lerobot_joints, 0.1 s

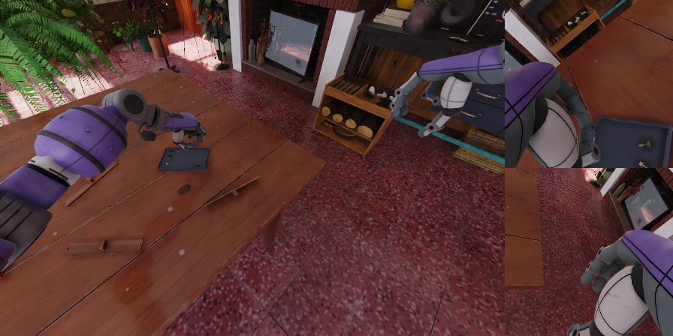R joints 78 71 -23 120 74 -86 26, 485 -300 253, 0 0 -100, 98 21 0, 48, tips 15 15 124, 24 78 125, 6 78 125, -10 40 66. L joints 82 36 -45 70 77 -60 -34, 642 177 41, 6 -6 -100, -64 76 -8, 0, tips 18 -41 105, 19 -54 107, 7 -45 63, -10 -43 56. Torso joints 363. Base. Head -1 50. Camera 183 0 477, 64 -1 -77, -1 -100 0
{"right_j1.pos": 78.4, "right_j2.pos": 70.8, "right_j3.pos": -22.8, "right_j4.pos": 120.3, "right_j5.pos": 74.0, "right_j6.pos": -86.0, "right_j7.pos": 26.0, "right_grip.pos": 50, "right_thumb_x.pos": 15.1, "right_thumb_y.pos": 15.3, "right_thumb_z.pos": 124.1, "right_index_x.pos": 23.8, "right_index_y.pos": 78.2, "right_index_z.pos": 125.1, "right_middle_x.pos": 6.4, "right_middle_y.pos": 77.9, "right_middle_z.pos": 124.7, "right_ring_x.pos": -9.9, "right_ring_y.pos": 40.2, "right_ring_z.pos": 65.7, "left_j1.pos": 82.4, "left_j2.pos": 35.6, "left_j3.pos": -45.4, "left_j4.pos": 70.4, "left_j5.pos": 76.8, "left_j6.pos": -59.8, "left_j7.pos": -34.3, "left_grip.pos": 0, "left_thumb_x.pos": 17.8, "left_thumb_y.pos": -40.6, "left_thumb_z.pos": 105.4, "left_index_x.pos": 19.3, "left_index_y.pos": -53.6, "left_index_z.pos": 107.0, "left_middle_x.pos": 6.6, "left_middle_y.pos": -45.0, "left_middle_z.pos": 62.5, "left_ring_x.pos": -10.1, "left_ring_y.pos": -43.1, "left_ring_z.pos": 55.6, "t1.pos": 362.6, "forward.pos": 0.0, "left.pos": 0.0, "turn_left.pos": 0.0, "pan.pos": -0.6, "tilt.pos": 50.0}

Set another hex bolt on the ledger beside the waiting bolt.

{"right_j1.pos": 78.4, "right_j2.pos": 70.8, "right_j3.pos": -22.8, "right_j4.pos": 120.3, "right_j5.pos": 74.0, "right_j6.pos": -86.0, "right_j7.pos": 26.0, "right_grip.pos": 49, "right_thumb_x.pos": 15.1, "right_thumb_y.pos": 15.8, "right_thumb_z.pos": 124.1, "right_index_x.pos": 23.8, "right_index_y.pos": 78.4, "right_index_z.pos": 125.1, "right_middle_x.pos": 6.4, "right_middle_y.pos": 78.0, "right_middle_z.pos": 124.7, "right_ring_x.pos": -9.9, "right_ring_y.pos": 39.9, "right_ring_z.pos": 65.5, "left_j1.pos": 82.5, "left_j2.pos": 33.8, "left_j3.pos": -47.1, "left_j4.pos": 76.5, "left_j5.pos": 72.3, "left_j6.pos": -60.2, "left_j7.pos": -26.4, "left_grip.pos": 0, "left_thumb_x.pos": 17.6, "left_thumb_y.pos": -43.3, "left_thumb_z.pos": 103.9, "left_index_x.pos": 20.0, "left_index_y.pos": -49.9, "left_index_z.pos": 104.8, "left_middle_x.pos": 6.6, "left_middle_y.pos": -44.3, "left_middle_z.pos": 63.2, "left_ring_x.pos": -10.1, "left_ring_y.pos": -42.8, "left_ring_z.pos": 55.9, "t1.pos": 362.6, "forward.pos": 0.1, "left.pos": -0.2, "turn_left.pos": 0.0, "pan.pos": -0.7, "tilt.pos": 50.0}
